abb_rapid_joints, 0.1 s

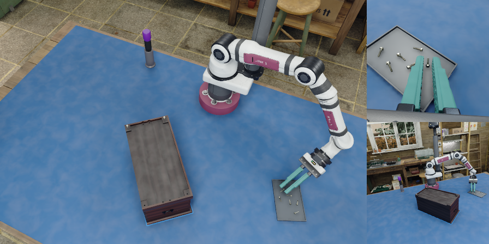R joints -76 70 74 -81 86 -61, 286 358 20, 70 -45 -56, -54 -84 0, 13. Camera 835 221 1068, -51 -24 -82, -42 91 0
MoveAbsJ [-76.1,70.1,74.2,-80.6,86.1,-60.6], vmax, fine, tool0;
g_MoveTo 13.1;

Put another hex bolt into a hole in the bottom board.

MoveAbsJ [-76.2,70.6,73.8,-80.5,85.9,-60.5], vmax, fine, tool0;
